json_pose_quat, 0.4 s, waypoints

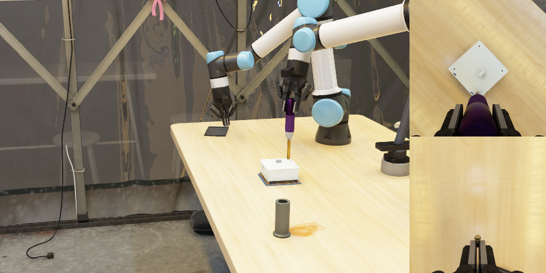R 502 -533 82, -14 14 -98, 99 -1 -14, 2. L 378 -54 249, 22 20 -95, 71 -70 1, 32. Camera 979 1712 656, -16 -95 -27, -99 17 -1
{"right": {"position": [0.502, -0.533, 0.082], "rotation": [0.098, -0.710, -0.697, 0.002], "gripper": 0.002}, "left": {"position": [0.378, -0.054, 0.249], "rotation": [0.052, -0.912, -0.381, -0.142], "gripper": 0.032}}

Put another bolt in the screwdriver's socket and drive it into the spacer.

{"right": {"position": [0.495, -0.437, 0.093], "rotation": [0.185, -0.638, -0.748, -0.015], "gripper": 0.000}, "left": {"position": [0.378, -0.053, 0.244], "rotation": [0.053, -0.912, -0.381, -0.141], "gripper": 0.022}}
